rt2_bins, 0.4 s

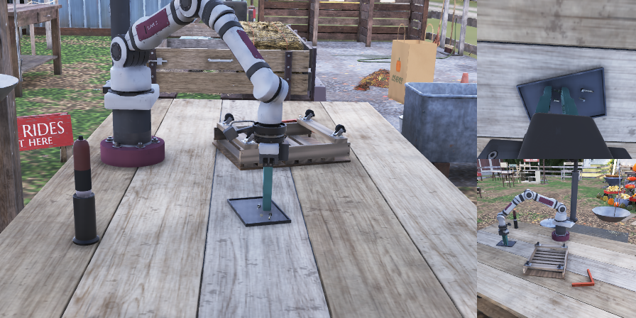R 343 -367 16, 0 0 -100, -4 -100 0, 16. Camera 271 -1607 475, 1 96 -28, 100 0 2

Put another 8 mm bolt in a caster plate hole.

0 128 128 128 128 128 128 232
